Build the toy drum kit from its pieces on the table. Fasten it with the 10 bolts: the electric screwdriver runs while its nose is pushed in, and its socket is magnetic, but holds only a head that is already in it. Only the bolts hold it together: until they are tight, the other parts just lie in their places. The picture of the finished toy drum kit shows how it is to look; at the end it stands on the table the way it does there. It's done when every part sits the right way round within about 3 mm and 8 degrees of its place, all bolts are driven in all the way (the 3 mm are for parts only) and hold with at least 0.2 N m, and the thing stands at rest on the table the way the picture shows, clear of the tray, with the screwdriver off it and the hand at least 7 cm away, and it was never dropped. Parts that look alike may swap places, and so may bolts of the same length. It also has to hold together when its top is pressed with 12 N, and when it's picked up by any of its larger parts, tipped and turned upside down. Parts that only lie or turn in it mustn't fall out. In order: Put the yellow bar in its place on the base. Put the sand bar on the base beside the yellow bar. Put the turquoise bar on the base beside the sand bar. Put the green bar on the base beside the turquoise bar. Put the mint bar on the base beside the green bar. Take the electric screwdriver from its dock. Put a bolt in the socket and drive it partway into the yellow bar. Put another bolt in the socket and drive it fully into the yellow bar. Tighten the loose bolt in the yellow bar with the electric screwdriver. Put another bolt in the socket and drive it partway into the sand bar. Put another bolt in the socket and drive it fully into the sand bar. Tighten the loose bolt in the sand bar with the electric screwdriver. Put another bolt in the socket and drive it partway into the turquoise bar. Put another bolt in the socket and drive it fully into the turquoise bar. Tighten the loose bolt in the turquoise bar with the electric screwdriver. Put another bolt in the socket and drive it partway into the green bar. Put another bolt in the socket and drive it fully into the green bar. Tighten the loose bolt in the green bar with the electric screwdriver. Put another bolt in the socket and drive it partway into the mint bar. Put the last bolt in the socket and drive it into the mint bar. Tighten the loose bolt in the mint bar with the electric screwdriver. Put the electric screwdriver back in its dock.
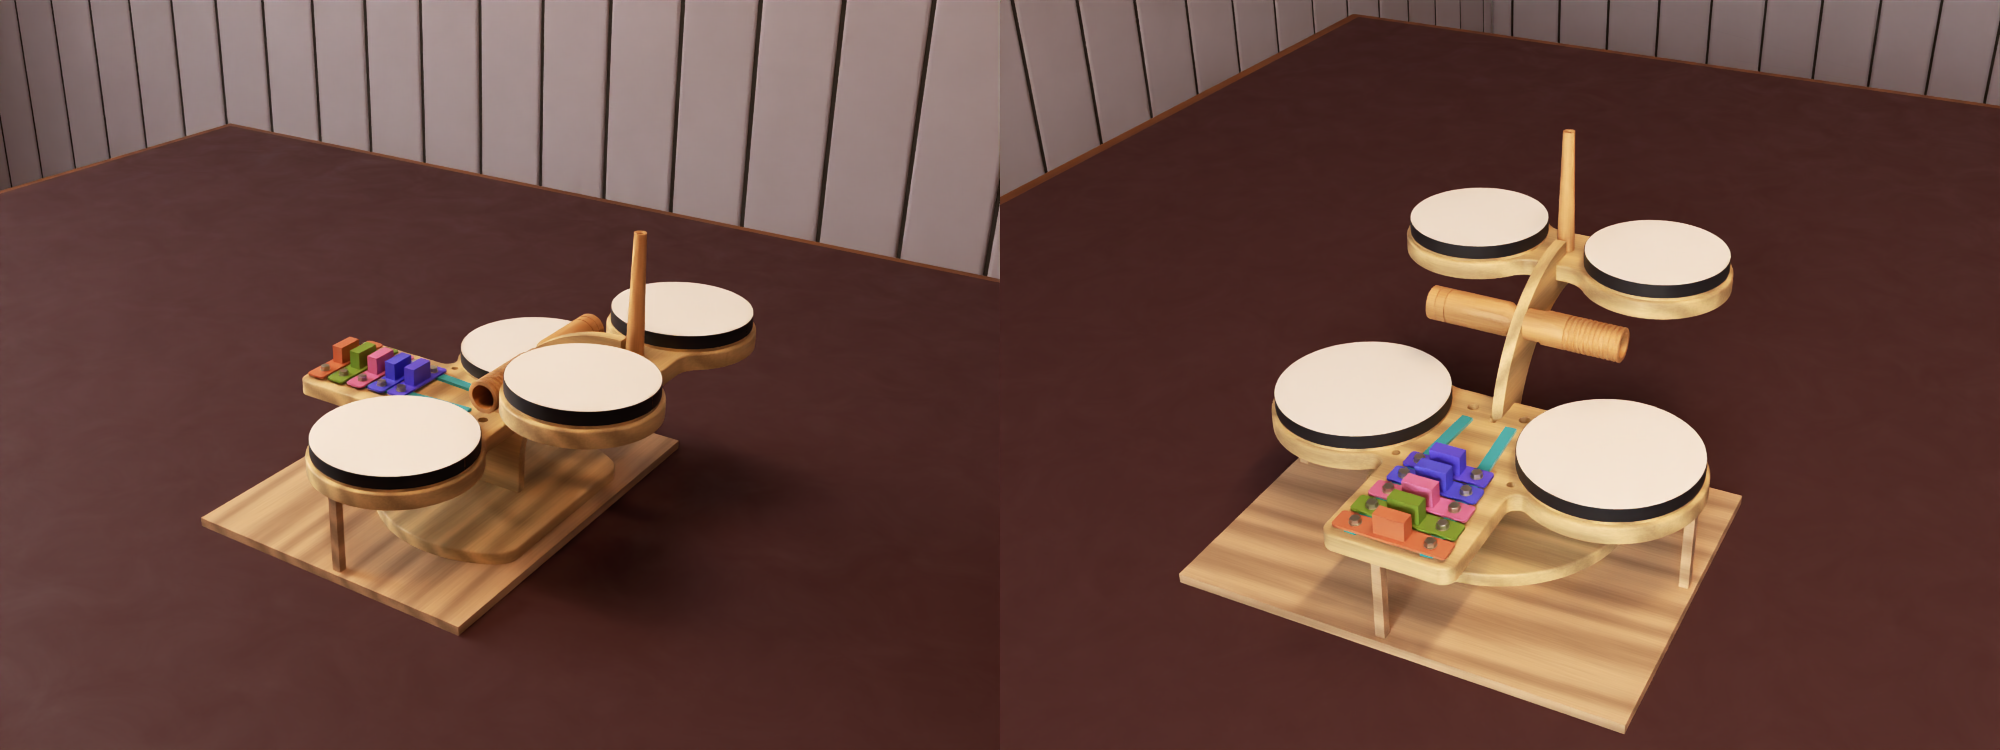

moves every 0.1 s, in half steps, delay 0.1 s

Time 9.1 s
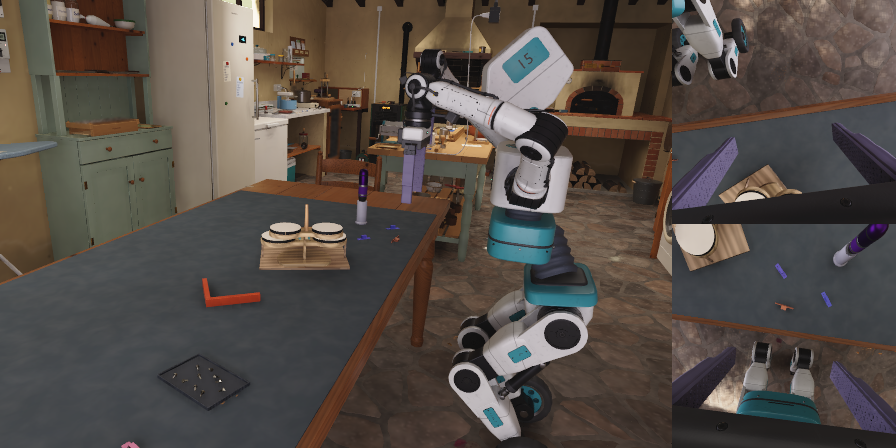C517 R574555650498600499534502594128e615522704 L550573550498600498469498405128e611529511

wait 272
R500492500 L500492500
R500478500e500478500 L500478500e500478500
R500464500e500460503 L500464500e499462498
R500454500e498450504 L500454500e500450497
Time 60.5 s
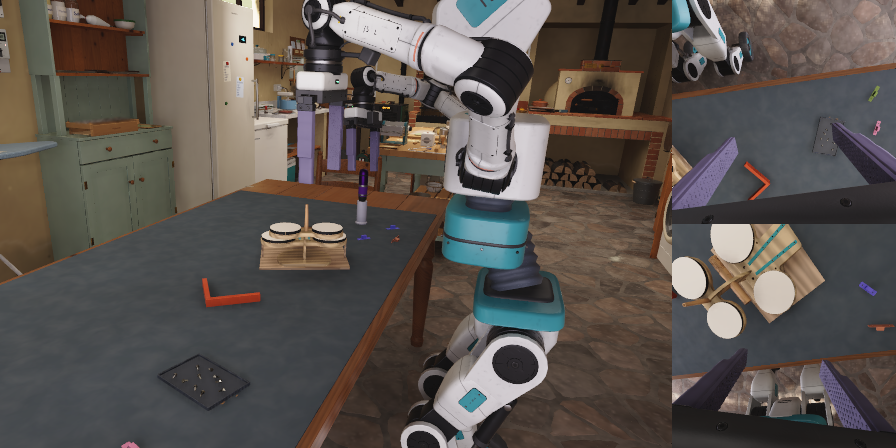C517 R523573611502597477568515572094e583517667 L495544464498600498470498405128e555501425

R507578570498518494495
R508578568500518493500e532536523
R510578570500518493496
R508578571500516493500
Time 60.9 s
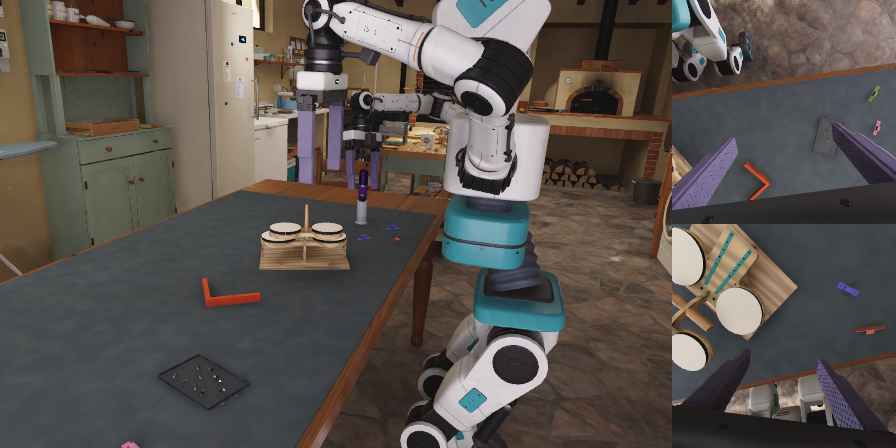C517 R525591626503597475577513562085e590526673 L495544464498600498470498405128e555501426

R507578574501516494495
R508578571502516493500
R510578570502516493496e510522507
R508578568504516492500
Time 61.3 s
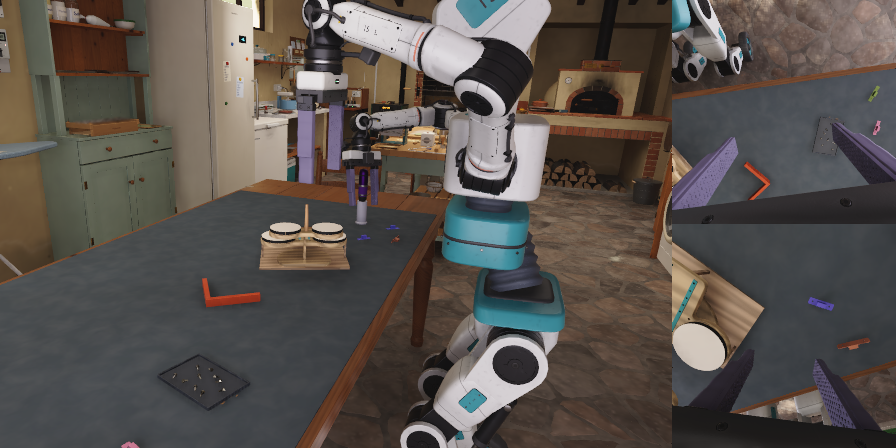C517 R527608642506597475585508552076e594533676 L495544464498600498470498405128e555501426

R508578568504516492500
R508572561504514492500
R504560546504510495500
R502546526503506498500
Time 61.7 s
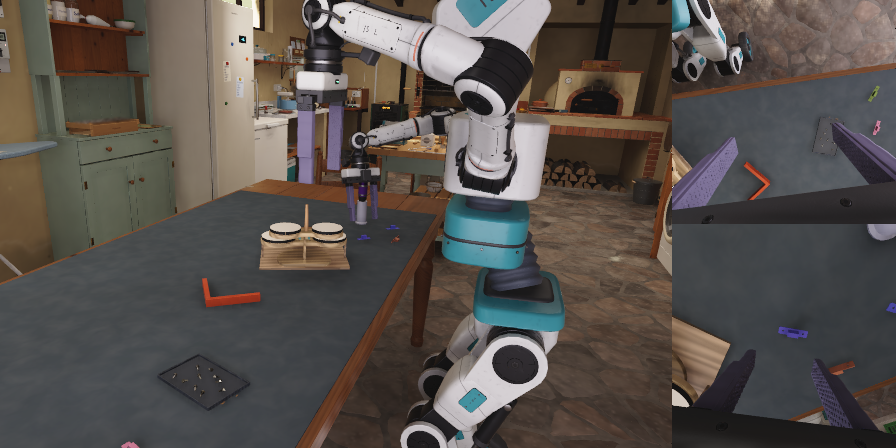C517 R528622654509597476590502544076e593537676 L495544464498600498470498405128e555501425

R501536512503502500503
R500522503
R500508500500500500500
R499500498500500500495
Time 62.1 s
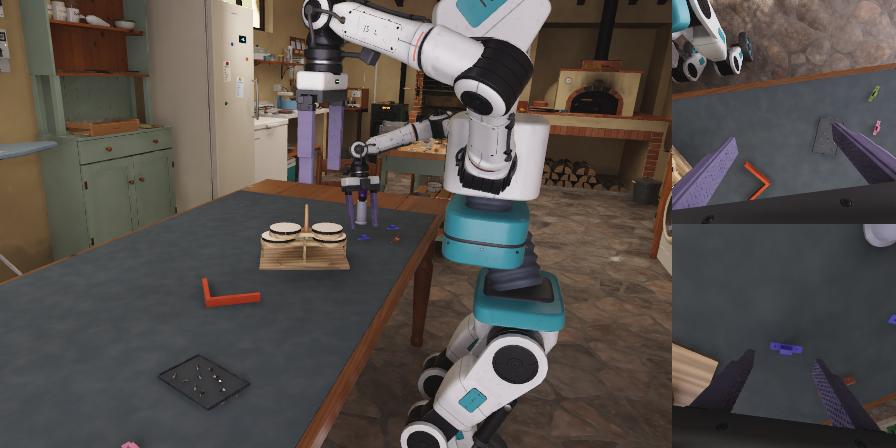C517 R529629656509597477591501542079e592540676 L495544464498600498470498405128e555501425

hold
hold
R500500500500500500505
hold
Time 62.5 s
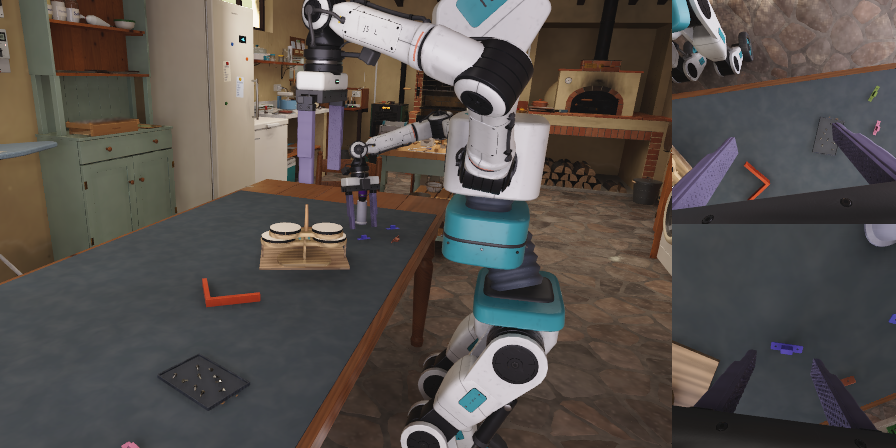C517 R528629656509597477590501543074e592540676 L495544464498600498470498405128e555501425

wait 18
R502504499500500500479
R503514498
R506524495500500500460
R506530495500500500460
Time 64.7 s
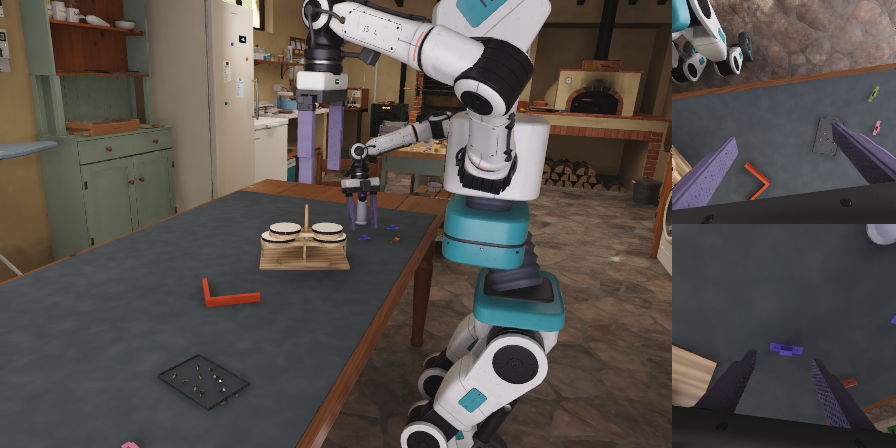C517 R529631655509597477590501543074e592541676 L495544464498600498470498405128e555501425

R505528496500500500460
R502522499500500500475
R500516500
hold
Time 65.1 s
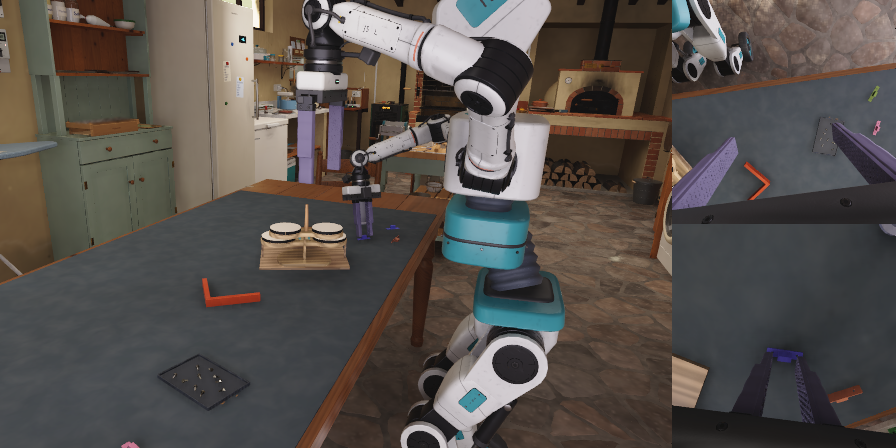C517 R530636655509597477590501543030e591543676 L495544464498600498470498405128e555501425

hold
R500500500500500500470
hold
hold
